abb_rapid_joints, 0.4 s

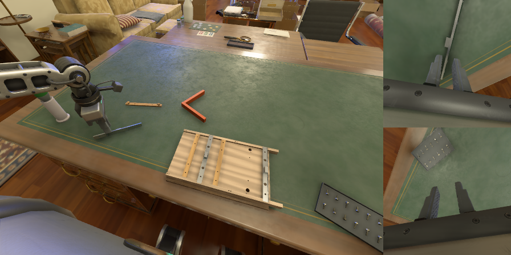R joints 120 71 -103 107 -76 102 -98, 390 -344 258, 1 0 -100, 71 71 1, 30. L joints 71 81 -87 107 -98 75 -25, 368 408 40, 0 0 -100, -78 -63 0, 20. Torso joints 353. Base. Head 17 50. Camera 114 23 462, 61 19 -77, 29 -96 0
T_ROB_R: MoveAbsJ [120.0,71.0,-102.5,107.3,-76.0,102.0,-98.2], vmax, fine, tool0;
T_ROB_R: g_MoveTo 29.9;
T_ROB_L: MoveAbsJ [70.6,81.3,-87.5,106.7,-97.7,75.1,-24.7], vmax, fine, tool0;
T_ROB_L: g_MoveTo 19.6;
Set_torso [353.4];
Set_base [0.0,0.0,0.0];
Set_head [17.1,50.0];

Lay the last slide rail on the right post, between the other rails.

T_ROB_L: MoveAbsJ [68.0,79.9,-88.7,105.3,-99.5,71.5,-24.2], vmax, fine, tool0;
Set_base [-0.1,0.0,0.0];
Set_head [17.0,50.0];
